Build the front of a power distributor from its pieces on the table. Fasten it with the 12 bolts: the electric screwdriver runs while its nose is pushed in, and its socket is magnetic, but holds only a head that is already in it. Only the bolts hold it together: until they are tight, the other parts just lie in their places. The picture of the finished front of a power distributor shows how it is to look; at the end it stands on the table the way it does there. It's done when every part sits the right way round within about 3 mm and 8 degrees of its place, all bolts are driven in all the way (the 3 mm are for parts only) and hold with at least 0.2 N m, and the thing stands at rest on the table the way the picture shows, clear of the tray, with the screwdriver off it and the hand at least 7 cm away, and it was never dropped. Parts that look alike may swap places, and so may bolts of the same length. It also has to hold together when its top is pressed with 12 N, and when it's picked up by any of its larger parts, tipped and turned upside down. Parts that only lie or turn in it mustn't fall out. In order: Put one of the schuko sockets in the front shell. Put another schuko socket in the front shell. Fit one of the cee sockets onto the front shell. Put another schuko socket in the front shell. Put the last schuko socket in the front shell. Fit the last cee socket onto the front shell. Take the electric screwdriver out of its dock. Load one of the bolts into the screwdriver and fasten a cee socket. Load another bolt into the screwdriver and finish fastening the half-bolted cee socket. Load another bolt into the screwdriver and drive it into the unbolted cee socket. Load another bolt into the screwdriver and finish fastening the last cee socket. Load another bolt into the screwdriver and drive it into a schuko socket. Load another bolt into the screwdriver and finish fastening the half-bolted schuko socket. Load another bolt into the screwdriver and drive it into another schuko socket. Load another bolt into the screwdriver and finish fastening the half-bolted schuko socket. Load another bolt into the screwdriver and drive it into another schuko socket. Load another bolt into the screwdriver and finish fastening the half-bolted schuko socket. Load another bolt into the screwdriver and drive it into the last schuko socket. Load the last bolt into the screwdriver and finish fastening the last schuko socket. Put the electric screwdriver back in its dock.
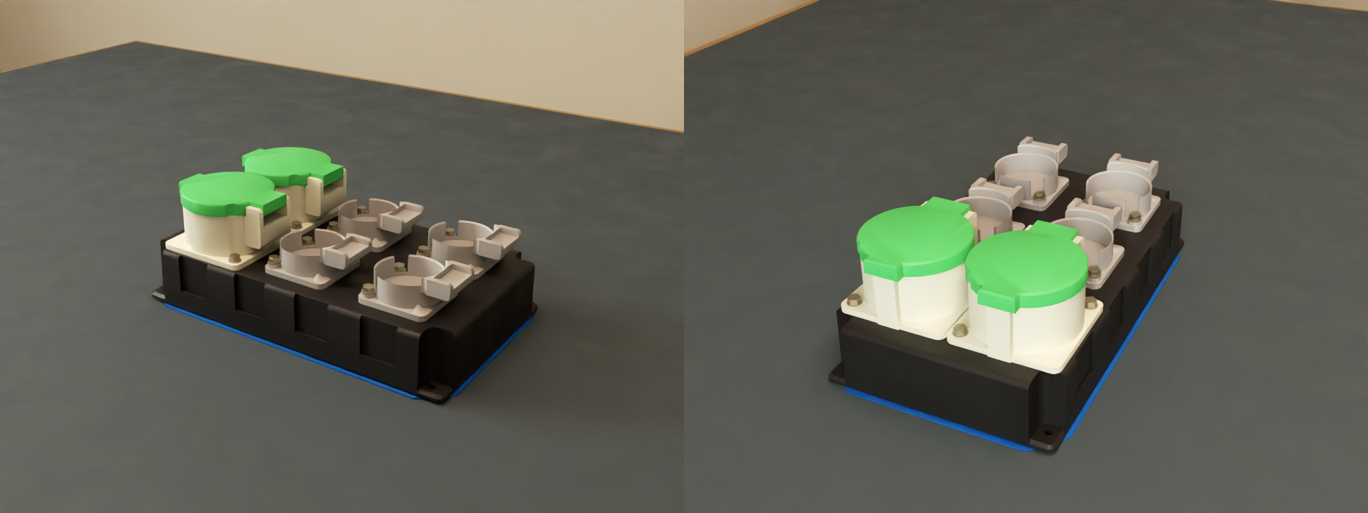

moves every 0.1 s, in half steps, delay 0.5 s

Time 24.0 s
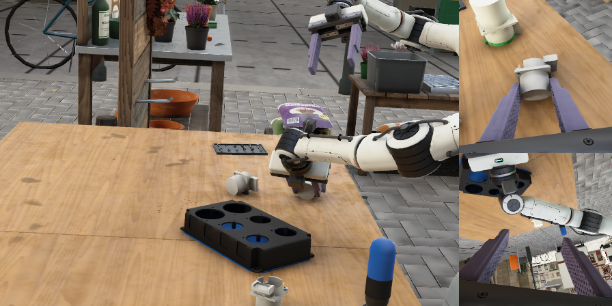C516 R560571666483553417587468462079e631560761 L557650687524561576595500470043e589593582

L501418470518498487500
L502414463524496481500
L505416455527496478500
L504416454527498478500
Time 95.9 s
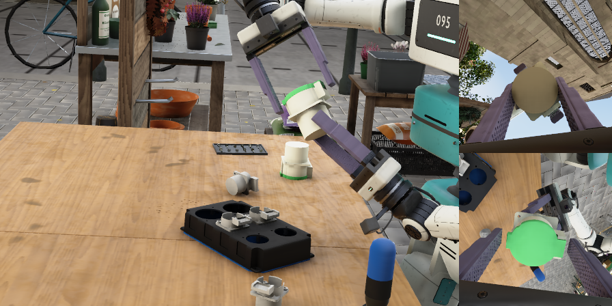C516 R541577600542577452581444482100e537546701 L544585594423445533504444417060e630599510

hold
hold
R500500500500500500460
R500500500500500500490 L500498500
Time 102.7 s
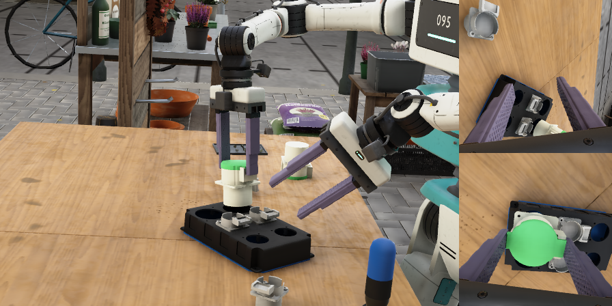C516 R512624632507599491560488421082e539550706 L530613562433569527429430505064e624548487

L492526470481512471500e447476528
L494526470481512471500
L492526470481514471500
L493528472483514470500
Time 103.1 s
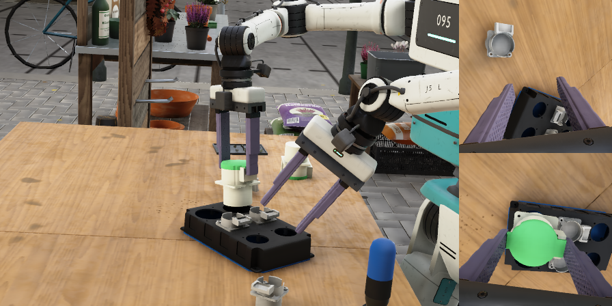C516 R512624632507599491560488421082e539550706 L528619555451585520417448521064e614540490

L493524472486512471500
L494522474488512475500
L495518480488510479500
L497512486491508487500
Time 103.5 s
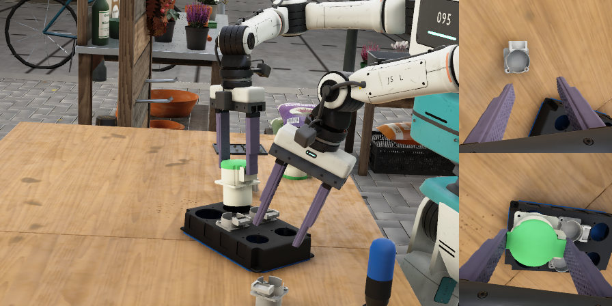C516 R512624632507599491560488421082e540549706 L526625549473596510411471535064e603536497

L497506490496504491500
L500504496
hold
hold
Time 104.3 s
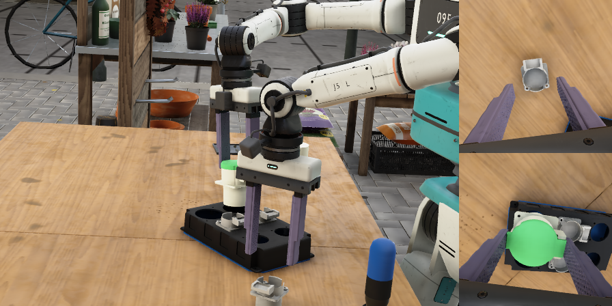C516 R512624632507599490560488421082e540549706 L525632542500600499412500548064e588538509

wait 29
R500500500
R502504499502500499500
R502506499
R502508499
R500508500
R500508500
R499504503
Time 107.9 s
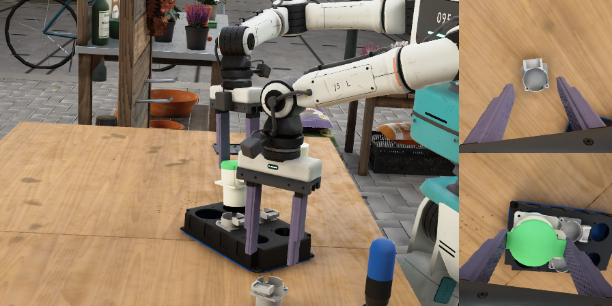C516 R512624632507599491560488421082e540549706 L525632542499600499412500548064e588538509

R498502505
R496500506
R496500506
R496500506503498501500
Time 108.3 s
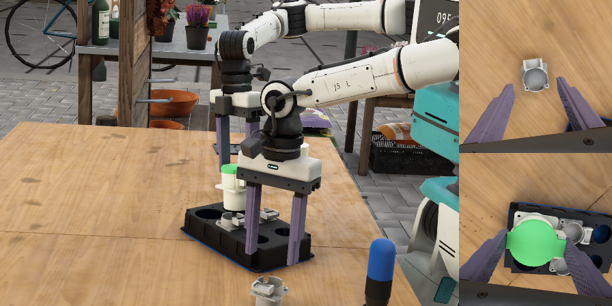C516 R512626632508599491560488421082e539550706 L525632542499600499412500548064e588538509

R497500504506500504500
R499502503510500506500
R500504500511500508500
R502504499511500508500
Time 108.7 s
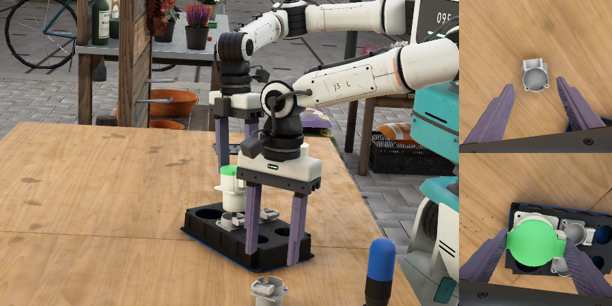C516 R512627633508599491560488421082e540551706 L525632542499600499412500548064e588538509

R502506499511500508500
R502506499508500507500
R502506499507500505500
R502508499
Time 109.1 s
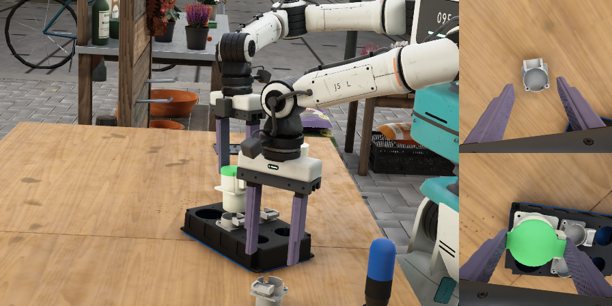C516 R512627632506600494561491421082e539550705 L525632542499600499412500548064e588538509

R501510502
R501510502
R501508502
R501510502
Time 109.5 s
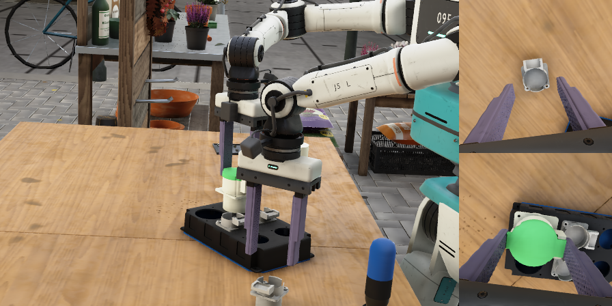C516 R513629631501600499561499421082e538550702 L525632542499600499412500548064e588538509

R501510502
R501510502
R501510502
R501510502
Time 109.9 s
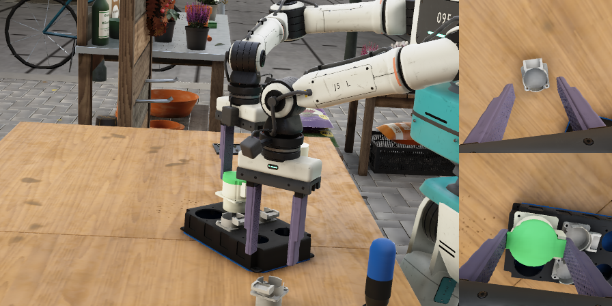C516 R513631631500600500561500421082e538551701 L525632542499600499412500548064e588538509

R501510502
R501510502
R501510502
R501510502
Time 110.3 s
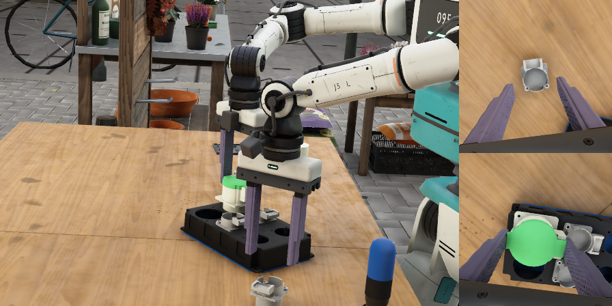C516 R513633631500600500561500421082e538552701 L525632542499600499412500548064e588538509

R501510502
hold
hold
hold
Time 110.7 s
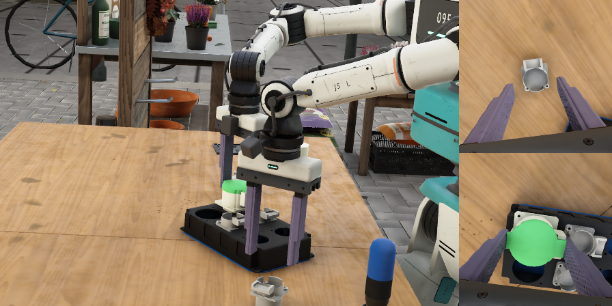C516 R513636631500600500561500421082e538554701 L525632542499600499412500548064e588538509

hold
hold
hold
hold
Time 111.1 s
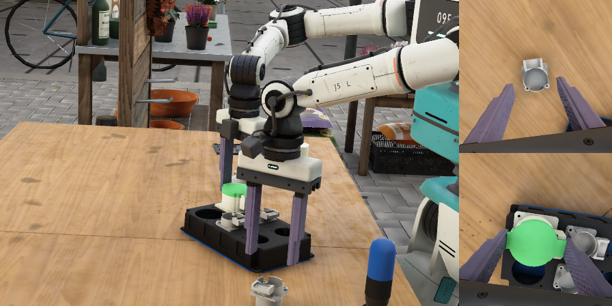C516 R513637631500600501561500421082e538554700 L525632542499600499412500548064e588538509

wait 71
R501502502502500499514
R501502502502500499512
hold
hold
hold
hold
hold
R499500498500500500500
R499496498
R499490498
R500478500
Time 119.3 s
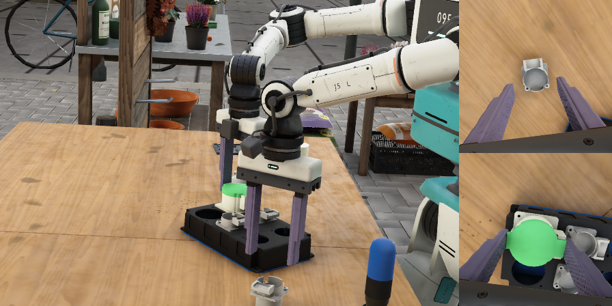C516 R513637631500600501561501421085e538554700 L525632542499600499412500548064e588538509

R500466500
R498456501
R497454508
R498458523501498497500
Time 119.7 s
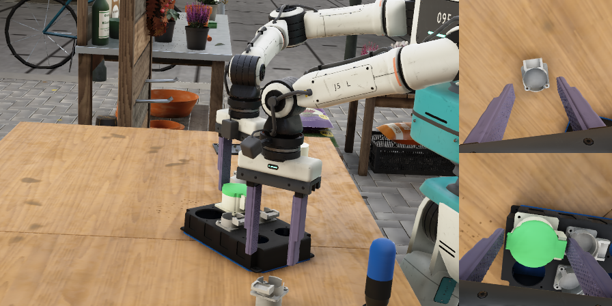C516 R513637632500600501561501421094e538554700 L525632542499600499412500548064e588538509

R498472546502498495500
R496488569505500493467
R496502587507500492500
R494512597507500492500e524494553
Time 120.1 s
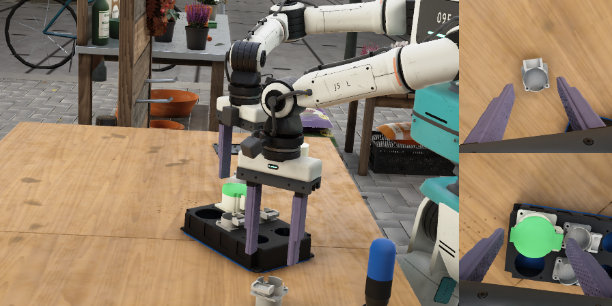C516 R513629632500600501561501421094e538552701 L525632542499600499412500548064e588538509

R493520599507498492500
R493526599507498492500
R494534601507500492500
R492538597507500492500
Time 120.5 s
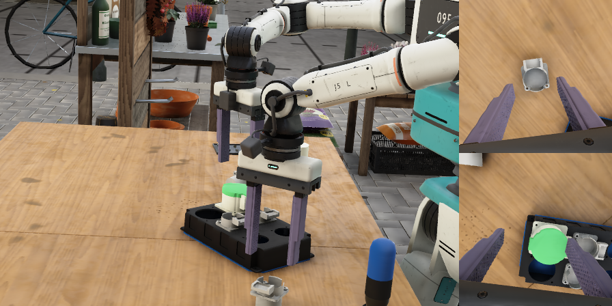C516 R512624643504600503562500421093e540549708 L525632542499600499412500548064e588538509

R494538588507500492500
R496534573506500495500
R498526550504498496500
R499516530
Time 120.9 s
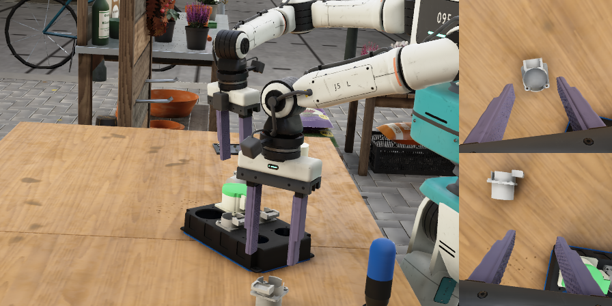C516 R511629665510599508563500422061e546549719 L525632542499600499412500548064e588538509

R499506512502500499500
hold
hold
hold
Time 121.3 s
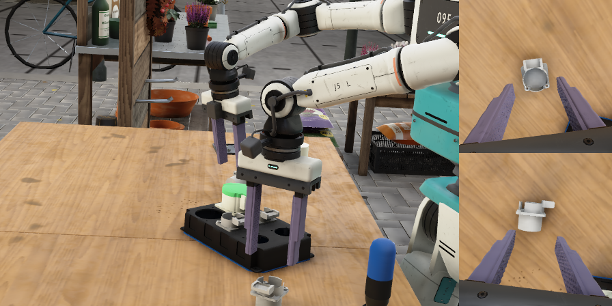C516 R510637683515598512563500422061e551551726 L525632542499600499412500548064e588538509

R500500500
hold
hold
hold
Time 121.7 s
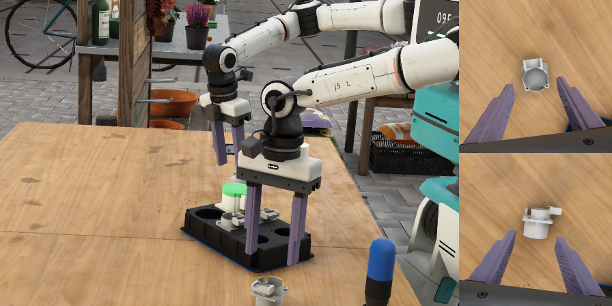C516 R510638685516598513563500422061e551551726 L525632542499600499412500548064e588538509

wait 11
L500508500
L501520502498502501500
L504536503
L504546504
L502548504e493520508
Re497492499 L498544501
L499530498
L499516498
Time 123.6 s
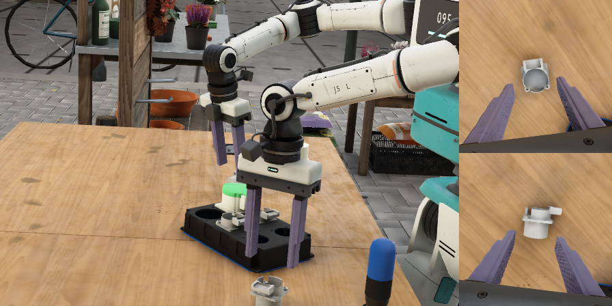C516 R510638685516598513563500422061e551551726 L525634542499600499413500549064e587539509

L500508500
hold
hold
L500500500500500500460
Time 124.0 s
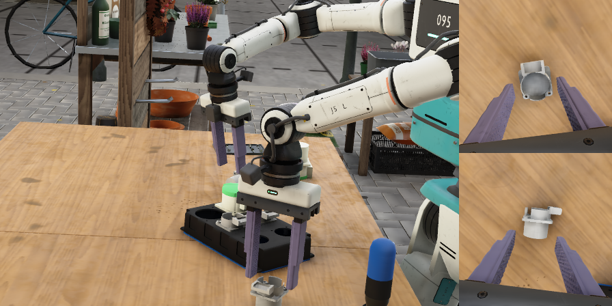C516 R510638685516598513563500422061e551551726 L525644542499600498413500549064e586544511

L500500500500500500460
L500500500500500500460
hold
L500500500500500500460
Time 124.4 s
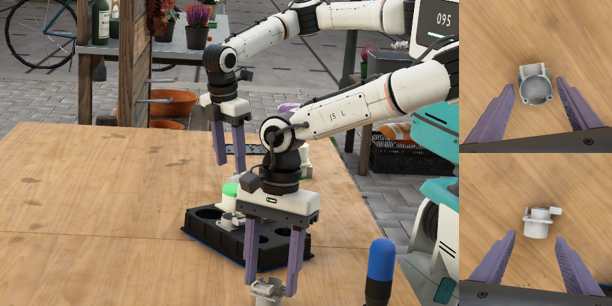C516 R510638685516598513563500423061e551550726 L525646542499600498413500549064e586545511

L500500500500500500490
L500500500500500500490
L500500500500500500490
hold
hold
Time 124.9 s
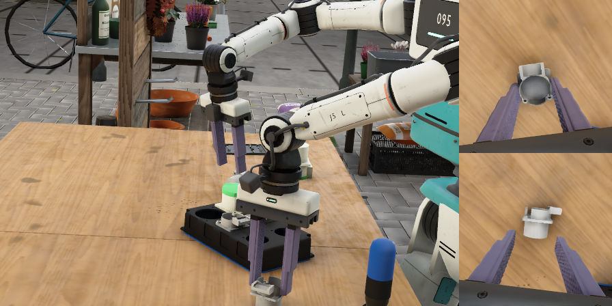C516 R510638685516598513563500423061e551550726 L525646542499600498413500549046e586545511

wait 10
L500498500
L500492500
L500482500
L501470502
L500460504500498500500
L498458514500490500500
L498462523502484499500
L497468535503476496500
L497476544503470496500
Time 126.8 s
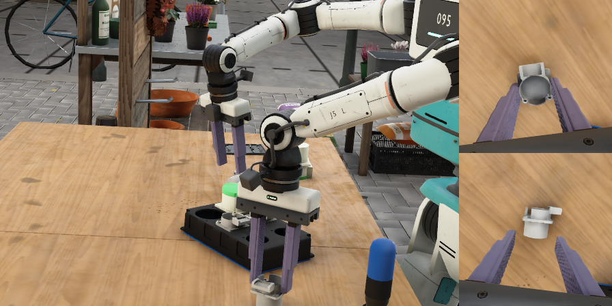C516 R510638685516598513563500422061e551550726 L525645542499600498413500549046e586544511

L494480547502468495500e479488526
L494484547502466495500
L495486549503466496500
L497490548503466496500
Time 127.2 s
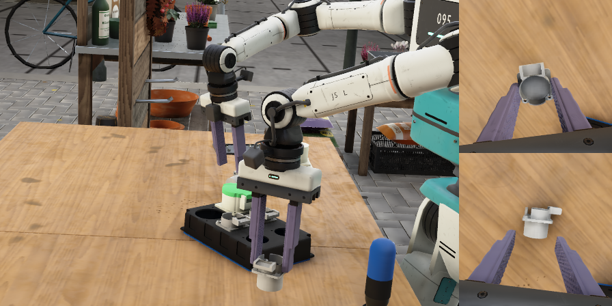C516 R510638685516598513563500422061e551550726 L525636545499600499410499543046e586540510

L495488549503466496500
L495490549502466495500e480494532
L495492549502466495500
L494492547502466495500
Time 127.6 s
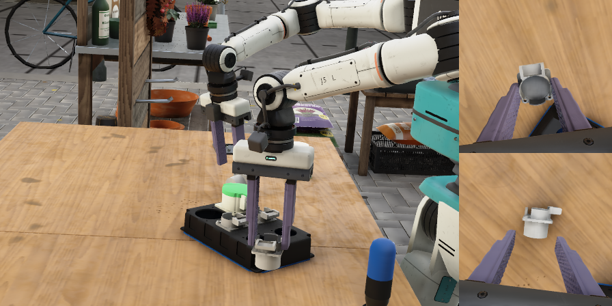C516 R510638685516598513563500423061e551549726 L524631555503600501402502520046e582538516

L494494547502466495500
L495498549501466493500
L495500549499466494500
L497500548499466494500
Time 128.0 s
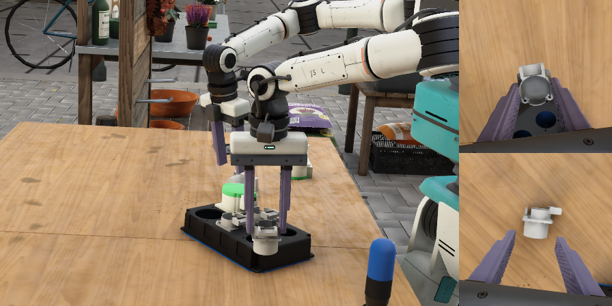C516 R510638685516598513563501423061e551550726 L523629565505600503400506494046e578537521

L496502546500468496500e486500534
L496506542500470496500
L497514535500476496500
L497518526501484497500
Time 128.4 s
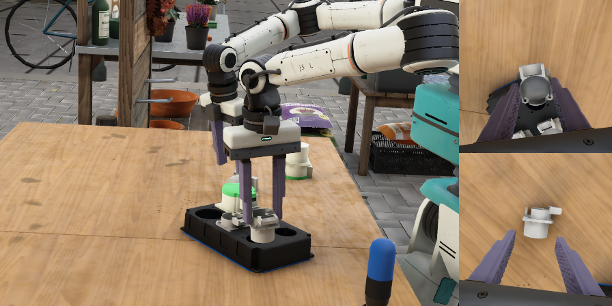C516 R510638685516598513563500422061e551550726 L522628576509599506406510469046e574538529

L497516513502490499500
L500512504
L500506500
hold
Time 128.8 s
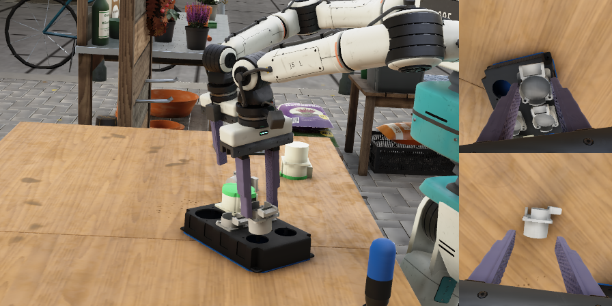C516 R510638685516598513563500423061e551550726 L521629586511599508417514446046e571539536

hold
hold
hold
hold
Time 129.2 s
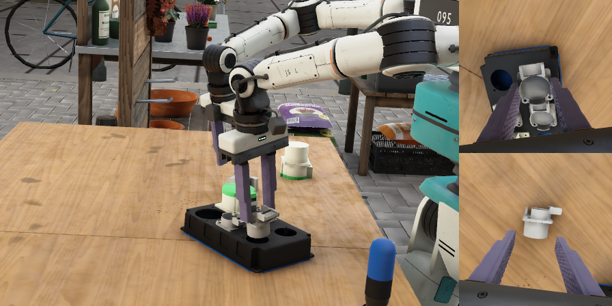C516 R510638685516598513563500423061e551550726 L521632589512599510422516440046e570542539

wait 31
L500500500
hold
L500502500499500498500
L502504499497502499500
L503508501497502499500
L501508502
L500510500
L500508500
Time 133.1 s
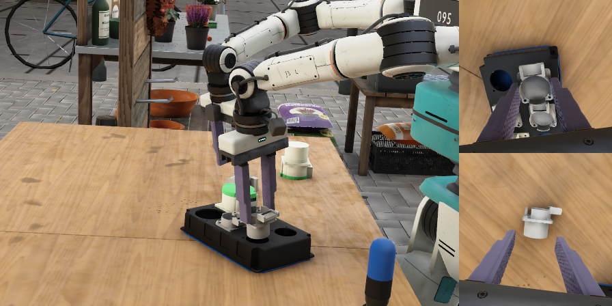C516 R510638685516598513563500423061e551550726 L521633589512599510422516440046e570542539

L499506498
hold
L496502497
L494502496
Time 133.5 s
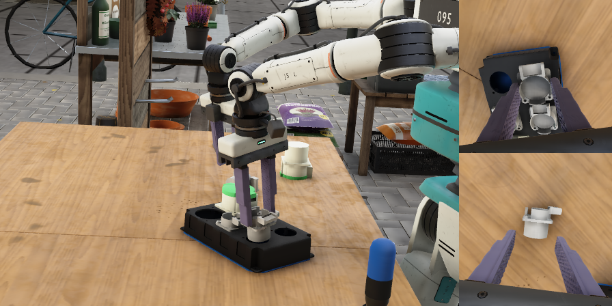C516 R510638685516598513563500422061e551550726 L521634589513599508421516440046e569543541

L496502497498500501500
L499502498496500506500
L500502500494500510500
L500504500490500512500
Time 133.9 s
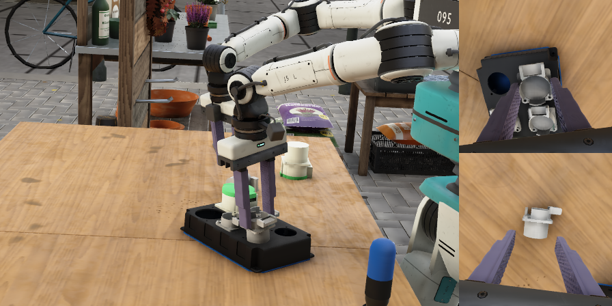C516 R510638685516598513563500422061e551550726 L521635589513599508421516440046e569544541

L501506502490500512500
L503506501492500511500
L503506501494500510500
L503508501496500506500
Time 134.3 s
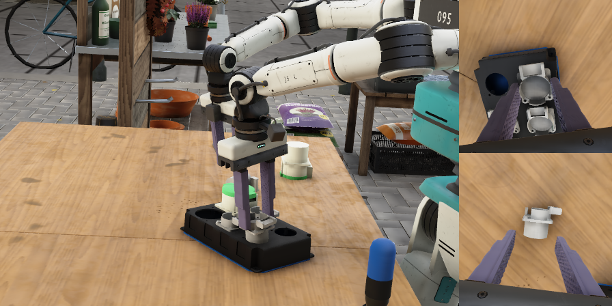C516 R510638685516598513563500422061e551550726 L521636589511599507421513440046e569544541

L503510501
L503512501
L500510500
L500508500
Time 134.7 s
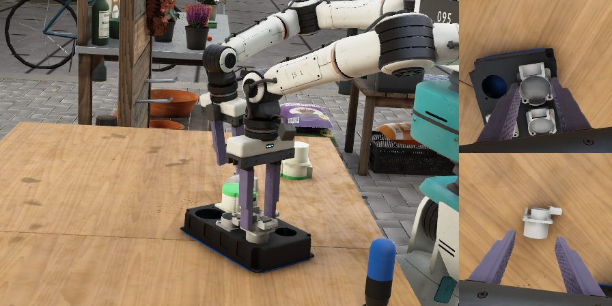C516 R510638685516598513563500422061e551550726 L521637589503600500420502439046e569541540

L500508500
L500508500
L500508500
L500508500
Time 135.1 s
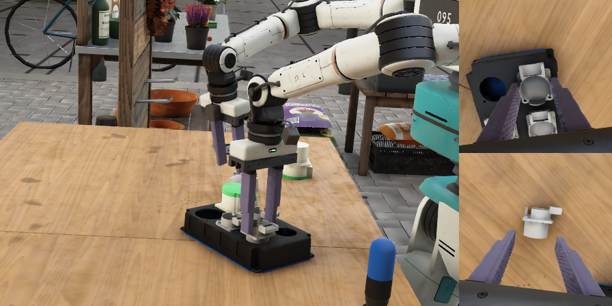C516 R510638685516598513563500423061e551550726 L522639589501600499420500439046e569541540

L500508500e499498507
Re500500500
L500504500
hold
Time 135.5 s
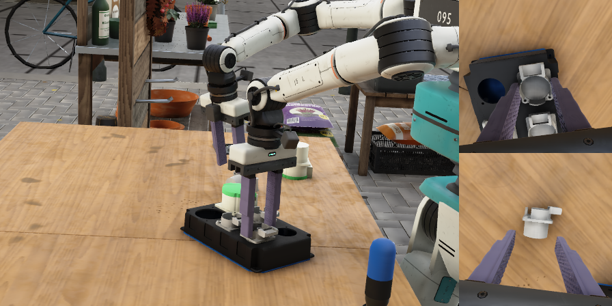C516 R510638685516598513563500423061e551550726 L521641589501600499420500439046e569543541

hold
hold
hold
hold
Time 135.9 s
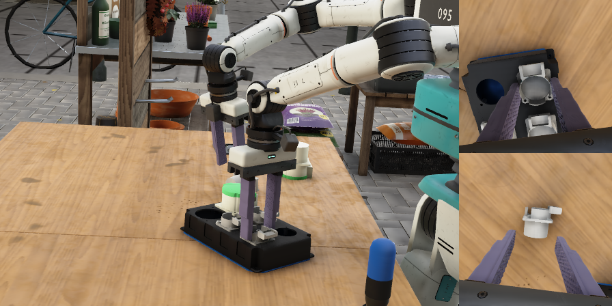C516 R510639685516598513563500423061e551549726 L521642589501600499420500440046e569543541

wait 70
L502504499500500500514
L502504499500500500512
hold
hold
L499496503
L499490503e497488504
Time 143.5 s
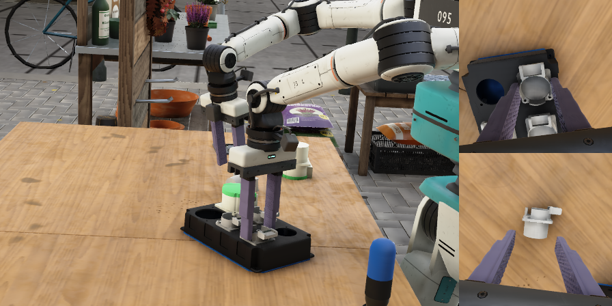C516 R510638685516598513563500422061e551550726 L521642589501600499420500439046e569543541

Re500500500 L500482500
L502470499
L500458500
L502454499
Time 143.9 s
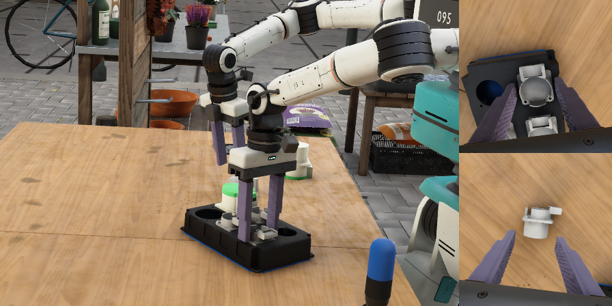C516 R510638685516598513563500423061e551550726 L522643589501600499420500439058e569544541

L504444498500498500500
L510436502502494504500
L516428501503492505522
L523422502504488507500
